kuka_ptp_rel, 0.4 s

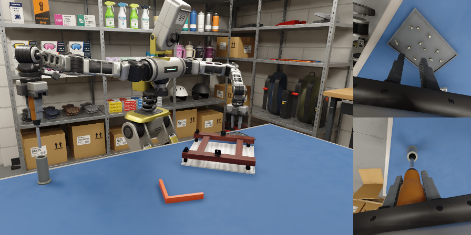R joints 73 114 -66 56 -90 101 -151, 96 -749 261, 0 0 -100, 100 9 0, 35. L joints 85 45 -104 102 83 -74 -27, 434 193 65, 0 0 -100, 100 8 0, 29. Torso joints 383. Base. Camera 1036 -1170 507, -58 77 -26, 80 60 1

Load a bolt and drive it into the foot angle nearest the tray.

R: PTP_REL {A1 -0.15, A2 -0.05, A3 0.34, A4 -0.10, A5 -0.10, A6 0.19, A7 -0.03}
R: GRIP(0.3)
L: PTP_REL {A1 -0.34, A2 -0.40, A3 -2.90, A4 1.43, A5 -1.49, A6 2.70, A7 -24.88}
L: GRIP(8.0)
SET_torso({t1 -1.2})
